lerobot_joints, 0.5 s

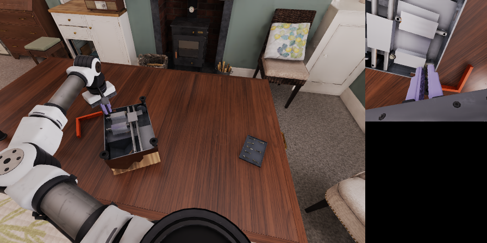R joints -80 89 86 74 97 89 127, 707 438 162, 7 8 -99, -86 52 -2, 8. Torso joints 649. Base. Head 11 48. Camera 247 15 679, 66 13 -74, 19 -98 0
{"j1.pos": -79.8, "j2.pos": 88.5, "j3.pos": 85.8, "j4.pos": 74.1, "j5.pos": 96.8, "j6.pos": 89.4, "j7.pos": 126.9, "grip.pos": 8, "t1.pos": 649.4, "forward.pos": 0.0, "left.pos": 0.0, "turn_left.pos": 0.0, "pan.pos": 10.8, "tilt.pos": 48.1}

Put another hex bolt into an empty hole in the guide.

{"j1.pos": -80.0, "j2.pos": 88.1, "j3.pos": 86.7, "j4.pos": 72.6, "j5.pos": 98.5, "j6.pos": 87.3, "j7.pos": 128.6, "grip.pos": 0, "t1.pos": 649.5, "forward.pos": -0.1, "left.pos": -0.1, "turn_left.pos": 0.0, "pan.pos": 10.8, "tilt.pos": 48.1}
